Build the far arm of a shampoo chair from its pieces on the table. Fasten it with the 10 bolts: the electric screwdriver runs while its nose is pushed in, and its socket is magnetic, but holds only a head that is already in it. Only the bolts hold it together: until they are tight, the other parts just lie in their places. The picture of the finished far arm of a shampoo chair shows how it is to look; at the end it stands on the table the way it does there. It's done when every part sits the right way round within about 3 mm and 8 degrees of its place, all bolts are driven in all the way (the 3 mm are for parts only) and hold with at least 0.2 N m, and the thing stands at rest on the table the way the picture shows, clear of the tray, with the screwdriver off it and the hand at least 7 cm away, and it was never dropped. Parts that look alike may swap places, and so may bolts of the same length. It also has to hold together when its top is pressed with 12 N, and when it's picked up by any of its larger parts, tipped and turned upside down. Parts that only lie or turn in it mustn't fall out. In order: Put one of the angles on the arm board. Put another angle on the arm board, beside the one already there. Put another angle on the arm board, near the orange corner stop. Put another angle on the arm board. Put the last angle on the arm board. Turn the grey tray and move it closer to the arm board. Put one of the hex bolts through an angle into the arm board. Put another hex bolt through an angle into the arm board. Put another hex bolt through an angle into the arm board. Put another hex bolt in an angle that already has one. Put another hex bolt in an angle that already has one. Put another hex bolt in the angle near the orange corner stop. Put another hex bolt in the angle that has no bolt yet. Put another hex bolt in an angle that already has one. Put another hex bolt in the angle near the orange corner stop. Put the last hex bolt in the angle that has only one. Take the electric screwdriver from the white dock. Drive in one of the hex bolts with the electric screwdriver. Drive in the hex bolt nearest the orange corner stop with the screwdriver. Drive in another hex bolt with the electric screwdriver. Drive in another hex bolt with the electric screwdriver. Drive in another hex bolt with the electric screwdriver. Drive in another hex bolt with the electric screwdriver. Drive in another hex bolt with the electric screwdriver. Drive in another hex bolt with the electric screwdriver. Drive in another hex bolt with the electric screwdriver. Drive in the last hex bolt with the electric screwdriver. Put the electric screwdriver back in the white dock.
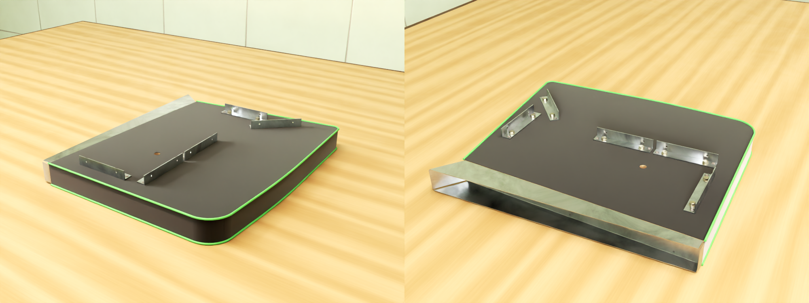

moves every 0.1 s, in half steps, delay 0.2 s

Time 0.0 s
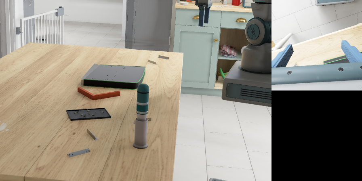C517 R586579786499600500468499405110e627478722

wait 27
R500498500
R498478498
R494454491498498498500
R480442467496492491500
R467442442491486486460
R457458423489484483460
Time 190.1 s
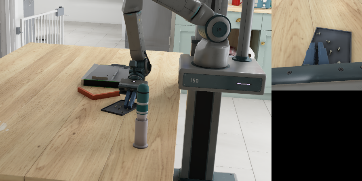C517 R500642659480549415402497521006e504528702

hold
hold
hold
hold
Re504502480
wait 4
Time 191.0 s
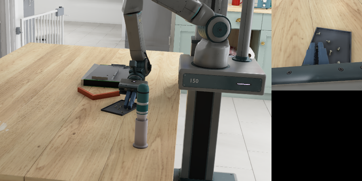C517 R500642660480549415402497521006e504528700

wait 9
R500500500
R500496500
R500486500
R500478500
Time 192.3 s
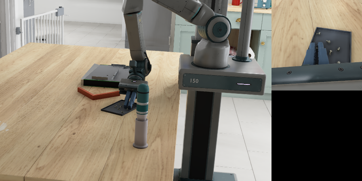C517 R500642660480549415402497521006e504528700

R500472502500502498500
R498470508504504493500
R492470519507510487500
R484470536508516479500
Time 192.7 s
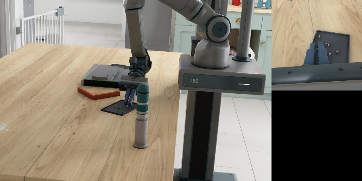C517 R500638660480550416402498522006e507523700

R477472552512520474500
R470474565514520472500
R469478571516520473500
R470482575516520473500
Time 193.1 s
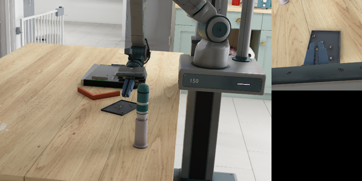C517 R496632667479558421406510533006e514512704

R471484578516522475500
R473486578516522475500
R475488581518522475500
R477490581519520475500
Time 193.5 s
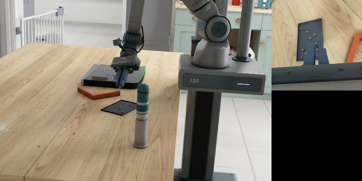C517 R490628683481571432416523548006e521503710

R477490581519522475500
R483494580519522475500
R487498579519522477500
R489498580519524477500
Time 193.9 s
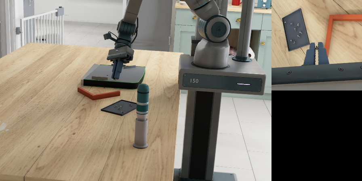C517 R484625700485582445430530564006e525499712

R490498578519524477500
R490500576519524477500
R493502574521524480500
R494502574521524480500
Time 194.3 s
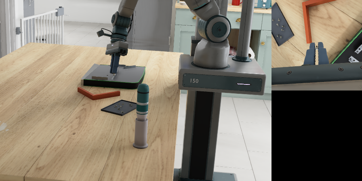C517 R482625716490590457445531578006e525499712

R497504573521524480500
R499506573521524480500
R500508569521524480500
R502510566518524481500
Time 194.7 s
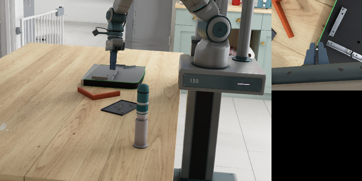C517 R480625734500597474467525591006e522503708

R503512562518524481500
R502514558520526482500
R499516551521526480500
R501522543521526480500
